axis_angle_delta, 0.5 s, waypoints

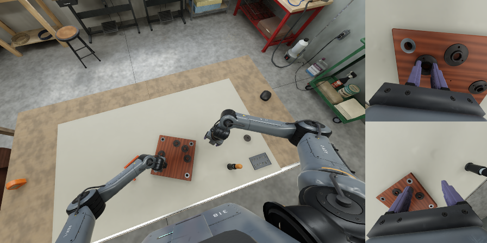R 320 -250 231, 0 1 -100, -77 -64 -1, 76. L 287 117 51, 1 0 -100, 84 -54 0, 27. Base. Camera 213 -17 1022, 35 -11 -93, -30 -95 0

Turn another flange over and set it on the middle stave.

right position: 0.0 0.0 0.0
left position: -0.1 -0.1 -0.6; rotation: 0.70 -0.26 -0.66 0.7; gripper: 2.3
